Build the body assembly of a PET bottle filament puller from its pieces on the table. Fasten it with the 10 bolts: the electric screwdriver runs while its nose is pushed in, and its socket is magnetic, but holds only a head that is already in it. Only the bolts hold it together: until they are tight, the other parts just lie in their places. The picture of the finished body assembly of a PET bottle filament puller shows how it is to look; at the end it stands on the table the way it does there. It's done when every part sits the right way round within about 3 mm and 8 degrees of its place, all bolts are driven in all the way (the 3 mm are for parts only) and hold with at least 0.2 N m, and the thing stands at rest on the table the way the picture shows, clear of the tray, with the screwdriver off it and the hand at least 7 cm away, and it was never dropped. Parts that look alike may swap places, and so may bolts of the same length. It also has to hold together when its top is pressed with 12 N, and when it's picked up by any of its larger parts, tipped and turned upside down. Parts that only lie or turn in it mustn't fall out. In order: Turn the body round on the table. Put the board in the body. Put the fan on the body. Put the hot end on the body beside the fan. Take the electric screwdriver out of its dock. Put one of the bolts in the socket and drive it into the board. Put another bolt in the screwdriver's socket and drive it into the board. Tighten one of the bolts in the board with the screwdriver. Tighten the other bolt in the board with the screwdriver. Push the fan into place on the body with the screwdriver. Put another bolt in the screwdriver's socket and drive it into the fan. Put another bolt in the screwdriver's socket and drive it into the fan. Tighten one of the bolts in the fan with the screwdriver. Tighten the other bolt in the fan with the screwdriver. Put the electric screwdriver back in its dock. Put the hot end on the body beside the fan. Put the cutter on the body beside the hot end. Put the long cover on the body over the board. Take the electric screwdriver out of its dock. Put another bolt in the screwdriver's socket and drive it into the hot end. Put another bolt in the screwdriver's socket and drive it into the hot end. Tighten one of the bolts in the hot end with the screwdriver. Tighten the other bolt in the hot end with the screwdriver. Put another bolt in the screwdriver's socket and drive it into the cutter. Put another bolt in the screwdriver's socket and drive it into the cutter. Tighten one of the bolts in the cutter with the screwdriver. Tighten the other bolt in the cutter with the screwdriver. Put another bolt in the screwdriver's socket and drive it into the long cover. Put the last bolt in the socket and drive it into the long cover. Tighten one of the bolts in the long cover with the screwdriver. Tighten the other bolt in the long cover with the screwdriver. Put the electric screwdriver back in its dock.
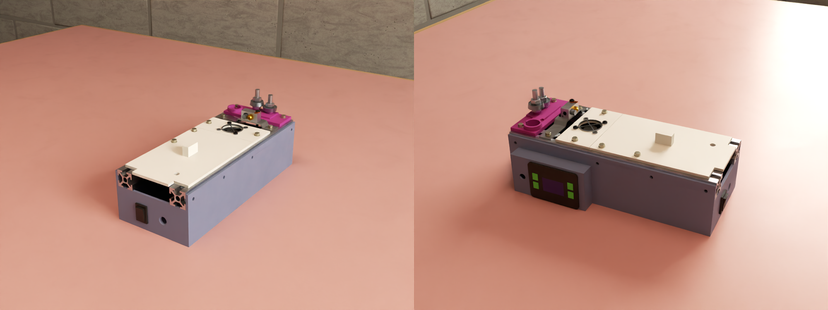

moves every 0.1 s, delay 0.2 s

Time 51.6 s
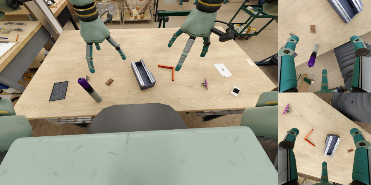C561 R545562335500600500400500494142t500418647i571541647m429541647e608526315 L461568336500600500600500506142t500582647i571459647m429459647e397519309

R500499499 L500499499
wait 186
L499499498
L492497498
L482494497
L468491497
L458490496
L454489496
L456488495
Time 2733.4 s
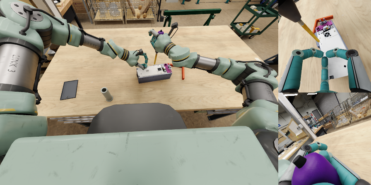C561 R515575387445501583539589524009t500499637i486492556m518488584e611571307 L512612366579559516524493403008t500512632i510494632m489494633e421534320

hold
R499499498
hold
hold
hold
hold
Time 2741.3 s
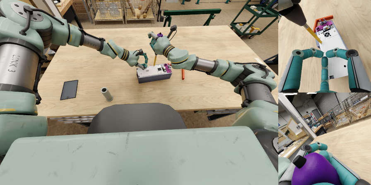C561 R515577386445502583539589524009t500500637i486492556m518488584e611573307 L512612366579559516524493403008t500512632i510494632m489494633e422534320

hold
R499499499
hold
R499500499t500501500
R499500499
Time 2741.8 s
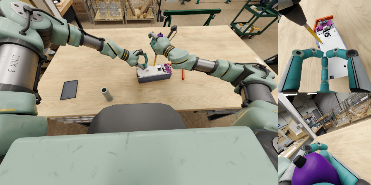C561 R515577386445501583539589524009t500500637i486492556m518488584e611573306 L512612366579559516524493403008t500512632i510494632m489494633e422534320

hold
hold
hold
hold
hold
hold
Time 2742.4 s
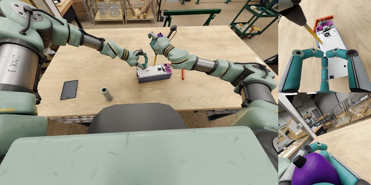C561 R515577386445502583539589524009t500500637i486492556m518488584e611573307 L512612366579559516524493403008t500512632i510494632m489494633e422534320

hold
hold
hold
Rt500501499
hold
hold
hold
hold
hold
hold
Rt500502499
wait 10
Rt500503499
hold
hold
R499498499
R499497499
R499496498
hold
Rt500502499
R500497499
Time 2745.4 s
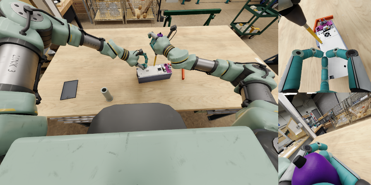C561 R515577386445502583539589524009t500500637i486492556m518488584e611573307 L512612366579559516524493403008t500512632i510494632m489494633e422534320

R500498499t500501499
R500499499
R499500499
hold
hold
hold
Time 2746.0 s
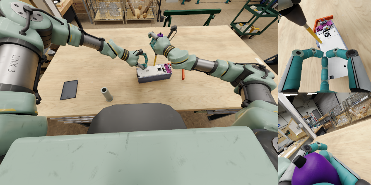C561 R515577386445501583539589524009t500499637i486492556m518488584e611573306 L512612366579559516524493403008t500512632i510494632m489494633e421534320

hold
hold
hold
hold
hold
hold
Ri525520463
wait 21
R499498499
R499497498t500502500
R499496498
R499496498
R499497499
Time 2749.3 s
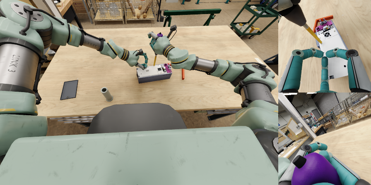C561 R515577386445502583539589524010t500499637i486492556m518488584e611573307 L512612366579559516524493403008t500512632i510494632m489494633e422534320

R499498499
hold
R499499499
Rt500502498
R499500499
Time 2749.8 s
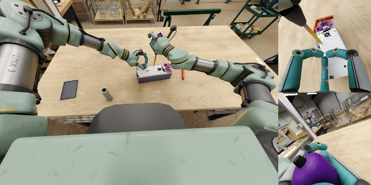C561 R515577386445501583539589524010t500499637i486492556m518488584e610573306 L512612366579559516524493403008t500512632i510494632m489494633e422534320

hold
hold
hold
hold
hold
Rt500502500
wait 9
Rt500502499
hold
hold
hold
hold
hold
hold
hold
Rt500501499
hold
hold
hold
hold
hold
hold
R499499498
R499497498t500502499
R499496498
hold
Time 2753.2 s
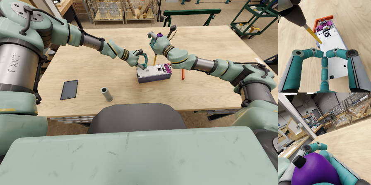C561 R515577386445502583539589524010t500499637i486492556m518488584e610573307 L512612366579559516524493403008t500512632i510494632m489494633e422534320

hold
hold
R499498498
hold
R499500498
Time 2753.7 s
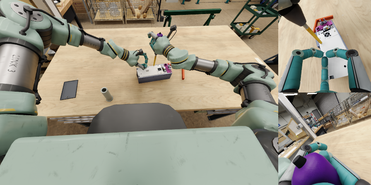C561 R514577386445501583539589524010t500499637i486492556m518488584e610573307 L512612366579559516524493403008t500512632i510494632m489494633e421534320

hold
R500500499
hold
hold
hold
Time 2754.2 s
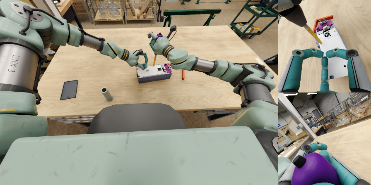C561 R514577386445501583539589524010t500499637i486492556m518488584e610573307 L512612366579559516524493403008t500512632i510494632m489494633e422534320

hold
Rt500503499
hold
hold
hold
Rt500502499
hold
hold
Rt500501499
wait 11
Rt500502500
hold
hold
hold
hold
hold
hold
R500498498
R500497498
R500496498
hold
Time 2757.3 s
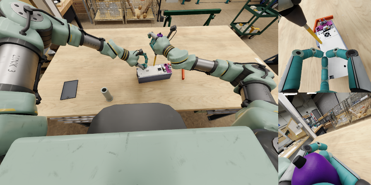C561 R515577386445502583539589524010t500499637i486492556m518488584e611573307 L512612366579559516524493403008t500512632i510494632m489494633e422534320

R499496499
hold
R498498499t500502498
R499499498
R499500499
hold
